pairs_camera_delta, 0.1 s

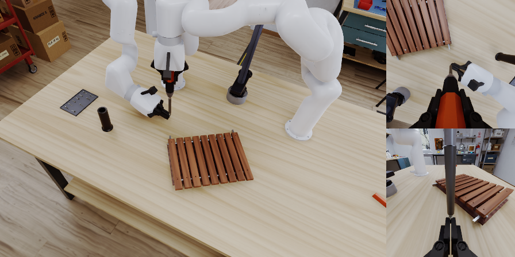R -122 -63 1080, 84 54 2, -43 69 -59, 2. L -84 -188 909, -7 62 78, -100 -6 -4, 30. Camera 887, 8 -62 -78

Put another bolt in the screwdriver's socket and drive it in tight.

R: position x=+0 y=+0 z=+0 rotation rx=-0.1 ry=+0.0 rz=+0.0 grip=-2 | L: position x=+0 y=+3 z=+4 rotation rx=+0.1 ry=+0.0 rz=+0.1 grip=-30
